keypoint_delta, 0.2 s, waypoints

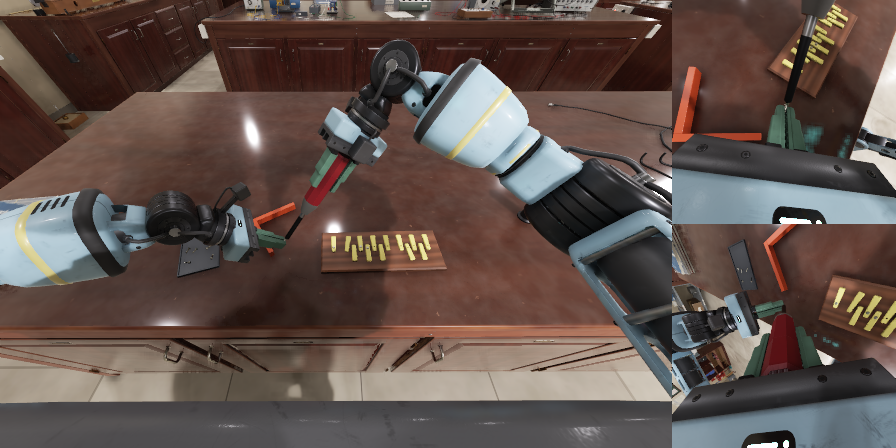R -22 288 347, -55 81 -22, 75 59 31, 33. L -131 428 305, 65 71 27, 38 0 -93, 2. Base. Head 0 50. Camera 510, 0 77 64, 100 0 0

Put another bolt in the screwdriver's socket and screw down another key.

R500499500527520511477480491 L507492502499501506502501497 B500500500 E497499
